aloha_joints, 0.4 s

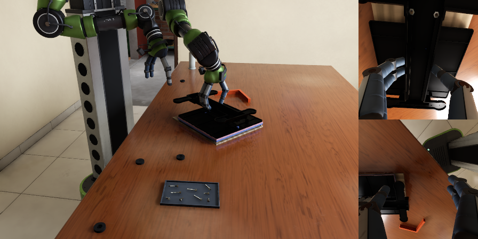R joints -48 -25 122 -36 -79 -115, 297 -77 159, 0 0 -100, -96 27 0, 120, tips 0 -69 145, 12 68 147, -12 68 147. L joints -36 22 57 -37 -91 -71, 516 -16 77, 0 -2 -100, 35 93 -2, 50, tips 0 34 145, 12 -33 146, -12 -33 146. Torso joints 753. Base. Camera 1030 -958 511, -53 73 -42, 81 58 -2
[-0.629, 0.388, 0.998, -0.652, -1.584, -1.245, 0.40, 0.000, 0.034, 0.145, 0.012, -0.033, 0.146, -0.012, -0.033, 0.146, -0.841, -0.437, 2.127, -0.628, -1.376, -2.007, 0.95, 0.000, -0.069, 0.145, 0.012, 0.068, 0.147, -0.012, 0.068, 0.147, 0.753, 0.000, 0.000, 0.000]

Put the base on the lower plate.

[-0.628, 0.392, 0.986, -0.652, -1.575, -1.241, 0.27, 0.000, 0.007, 0.138, 0.012, -0.012, 0.140, -0.012, -0.012, 0.140, -0.842, -0.438, 2.127, -0.628, -1.376, -2.006, 0.96, 0.000, -0.069, 0.145, 0.012, 0.068, 0.147, -0.012, 0.068, 0.147, 0.753, 0.000, 0.000, 0.000]
